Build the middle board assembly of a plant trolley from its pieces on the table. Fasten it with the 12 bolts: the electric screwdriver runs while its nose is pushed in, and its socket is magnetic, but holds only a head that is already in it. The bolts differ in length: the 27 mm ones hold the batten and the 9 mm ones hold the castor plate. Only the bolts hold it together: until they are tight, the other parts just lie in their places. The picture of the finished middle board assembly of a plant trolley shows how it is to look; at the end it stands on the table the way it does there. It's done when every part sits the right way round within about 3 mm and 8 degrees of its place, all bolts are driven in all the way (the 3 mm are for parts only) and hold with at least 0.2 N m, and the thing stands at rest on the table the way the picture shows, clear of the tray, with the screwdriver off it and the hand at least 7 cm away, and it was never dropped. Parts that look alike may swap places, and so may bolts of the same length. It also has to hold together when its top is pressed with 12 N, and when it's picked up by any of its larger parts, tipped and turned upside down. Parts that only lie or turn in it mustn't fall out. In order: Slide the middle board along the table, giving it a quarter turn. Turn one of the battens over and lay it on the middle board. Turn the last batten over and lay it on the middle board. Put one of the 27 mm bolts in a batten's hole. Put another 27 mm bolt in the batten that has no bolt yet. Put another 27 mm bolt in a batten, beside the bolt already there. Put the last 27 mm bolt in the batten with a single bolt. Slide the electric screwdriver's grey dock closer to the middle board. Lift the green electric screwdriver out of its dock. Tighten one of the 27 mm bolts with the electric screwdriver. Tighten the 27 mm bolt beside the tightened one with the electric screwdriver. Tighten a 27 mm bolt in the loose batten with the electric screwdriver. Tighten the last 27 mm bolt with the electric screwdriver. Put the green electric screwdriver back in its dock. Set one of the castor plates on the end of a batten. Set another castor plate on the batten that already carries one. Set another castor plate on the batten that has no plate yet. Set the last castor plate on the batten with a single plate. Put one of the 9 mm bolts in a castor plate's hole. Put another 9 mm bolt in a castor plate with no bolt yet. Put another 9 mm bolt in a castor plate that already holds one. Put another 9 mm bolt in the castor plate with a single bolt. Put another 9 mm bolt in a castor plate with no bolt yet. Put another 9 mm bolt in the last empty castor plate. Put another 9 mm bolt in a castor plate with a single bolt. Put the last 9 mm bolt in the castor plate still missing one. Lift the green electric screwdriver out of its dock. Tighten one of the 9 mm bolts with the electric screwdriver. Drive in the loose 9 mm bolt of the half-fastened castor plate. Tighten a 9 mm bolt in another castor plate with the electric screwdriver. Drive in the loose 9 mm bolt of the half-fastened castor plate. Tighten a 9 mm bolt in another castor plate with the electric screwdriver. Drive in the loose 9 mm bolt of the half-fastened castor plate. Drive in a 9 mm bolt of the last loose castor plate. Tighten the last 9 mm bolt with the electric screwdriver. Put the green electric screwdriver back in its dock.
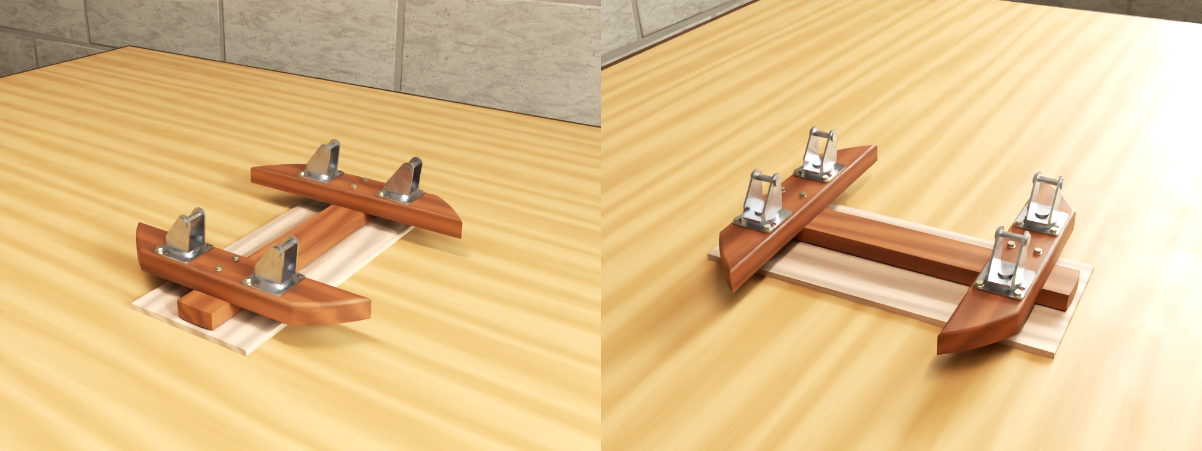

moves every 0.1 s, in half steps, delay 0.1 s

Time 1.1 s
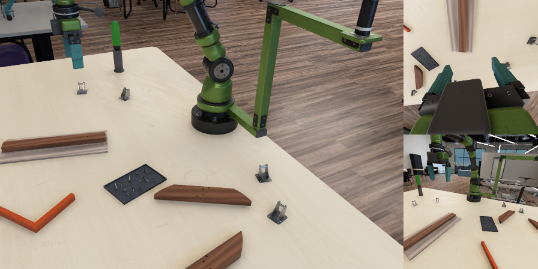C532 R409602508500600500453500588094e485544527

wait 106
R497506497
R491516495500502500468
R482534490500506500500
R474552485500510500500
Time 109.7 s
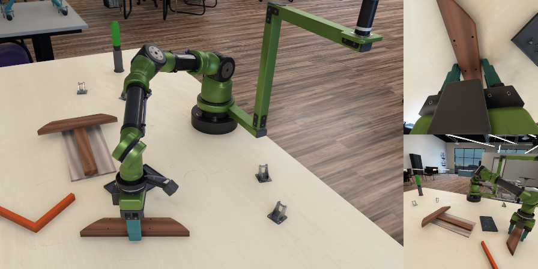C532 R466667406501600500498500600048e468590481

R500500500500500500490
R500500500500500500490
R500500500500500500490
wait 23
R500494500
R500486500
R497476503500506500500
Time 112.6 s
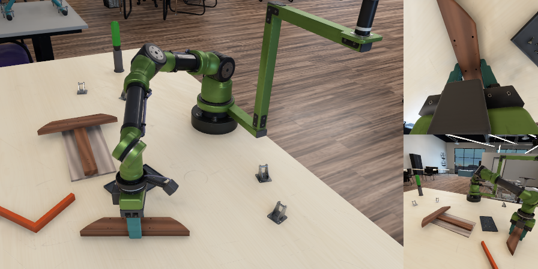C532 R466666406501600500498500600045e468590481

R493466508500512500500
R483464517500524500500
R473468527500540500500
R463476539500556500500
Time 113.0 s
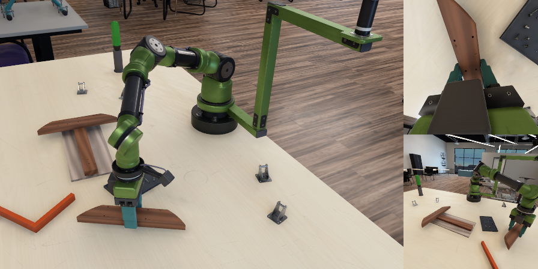C532 R463660408501600500512500599045e467585483

R453482547500568500500e474476544
R448486553500576500500
R448488559500578500500
R450492560502580501500e480476549
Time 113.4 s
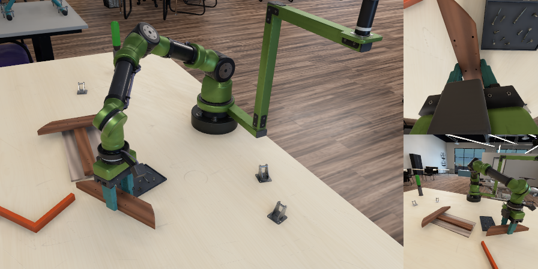C532 R453656419500600499560500580045e462579493

R451494558502580501500
R454492558500580500500
R456490560500580500500
R458490559500580500500e492480546
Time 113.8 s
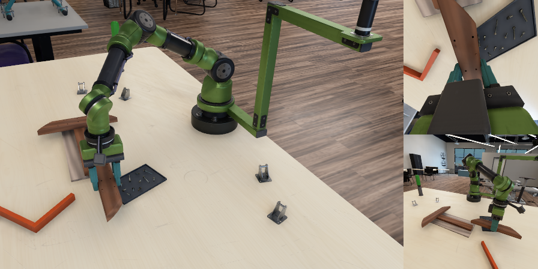C532 R442654432500600499595500531045e459574503

R459490562500580500500
R459490562500578500500
R460492561500578500500
R467494553500570500500
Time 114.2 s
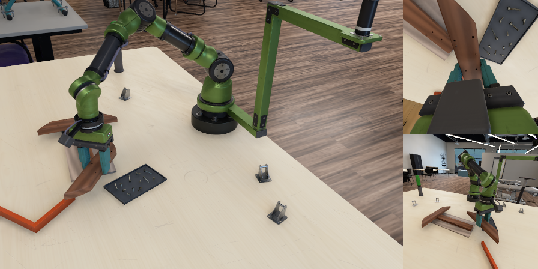C532 R433652446500600499596500471045e458569514

R476496543503554500500e514476515
R482498535503544500500e541460483
R481496534500542500500e560452462
R478496534499546502500e564458455
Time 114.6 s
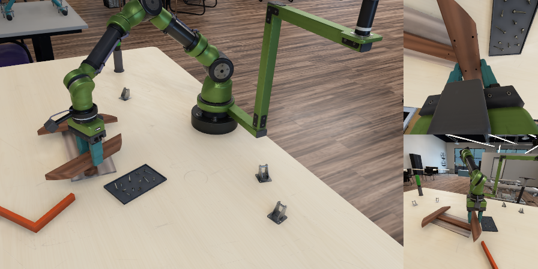C532 R428652455500600500576500435045e463562516

R477502535500548500500e558472450
R480508535500546500500e549486450
R484516531502540501500e537496455
R487522523502530501500e522506463
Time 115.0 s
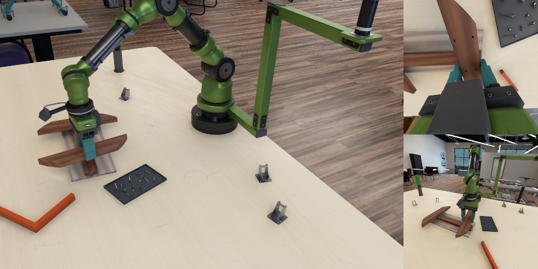C532 R423653462500600500549500413045e475556506

R490528515502518501500e508510473
R495526509500508500500
R500520503500504500500e502508486
R500512500
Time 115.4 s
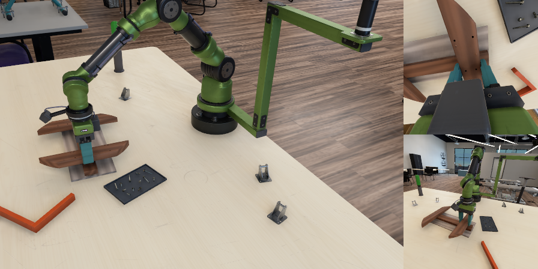C532 R422658465499600500538500408045e477558500

hold
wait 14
R500500500
R500502500e504502495
R500504500498500499500
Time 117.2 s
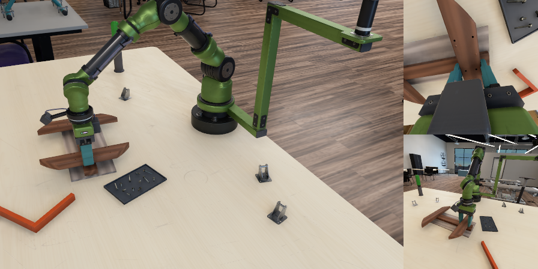C532 R422659465499600500538501408045e477558498

R503504500e505502491
R503504500
Re506504490
R499502502
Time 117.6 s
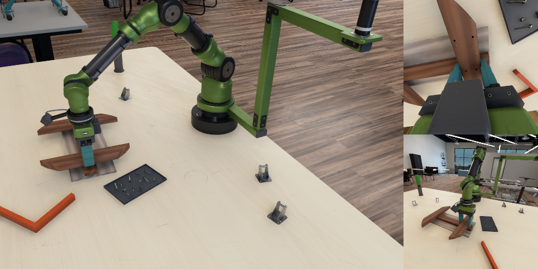C532 R422660465500600500538500408045e478559497

R498502499e504504490
hold
R501500498e506502490
hold
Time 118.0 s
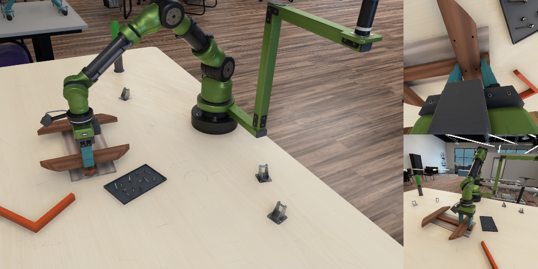C532 R422661465500600500538500408045e479560495

R503500500e508502491
R502500501
Re507502492
hold
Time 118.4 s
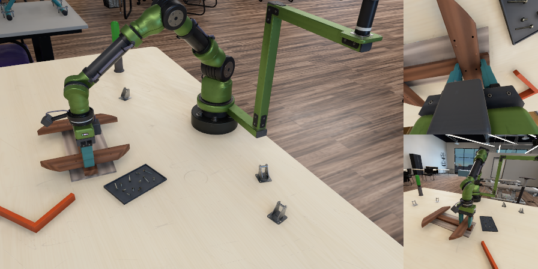C532 R422661465499600500538500408045e481560493

R499500502e505504491
hold
R498502499
hold
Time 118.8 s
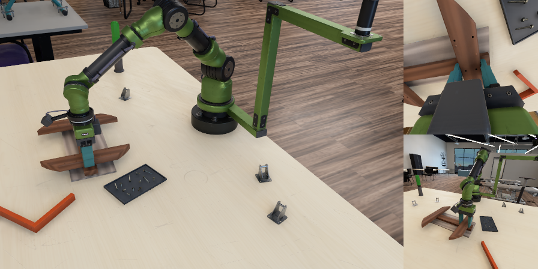C532 R422661465500600500538500408045e482561491

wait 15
R500502500500500500517
hold
hold
hold
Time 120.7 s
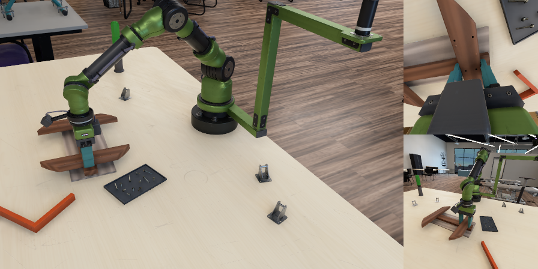C532 R422661465500600500538500408049e482561491

hold
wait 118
R500492500
R500482500
R504470498500494500500
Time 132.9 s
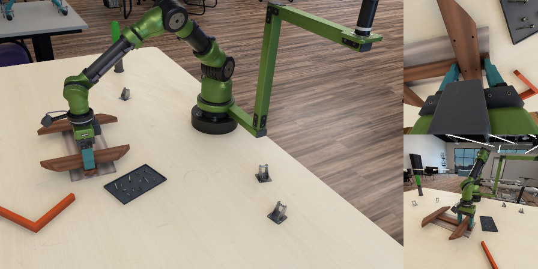C532 R422661465500600500538500408062e482561491

R510460495500486500460
R521462489500470500460
R530470484500452500460
R541478480500436500500
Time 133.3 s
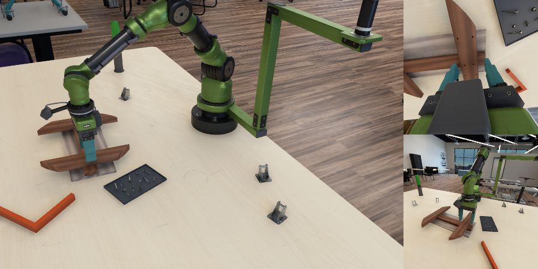C532 R424653464499600500549500413062e485557494

R547484477500426500460
R551488476501422498468
R552486477501422498500
R555488479500420500500
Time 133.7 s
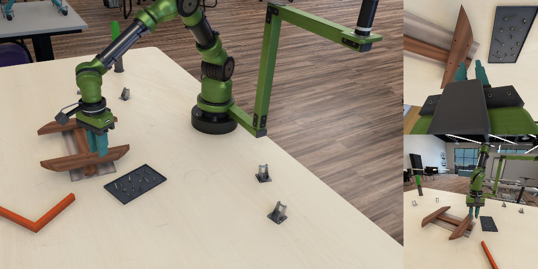C532 R434649459500600500587500450022e489552497

R555490479500420500500
R554490481500420500500
R551490484498420499500
R549490487500426497500
